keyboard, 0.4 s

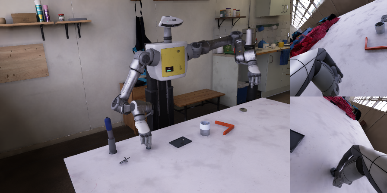R -31 646 1136, -1 100 0, 27 0 -96, 0, tips 18 42 122, 20 60 124, 7 48 68, -11 47 60. L 725 446 1525, 0 100 0, 4 0 100, 0, tips 23 -48 87, 19 -51 134, 6 -47 80, -11 -43 71. Base. Camera 1427, -2 29 96, 100 7 0

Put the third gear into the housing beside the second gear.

R> a1 r20 s1 thumb 1 1 0 index 0 -1 0
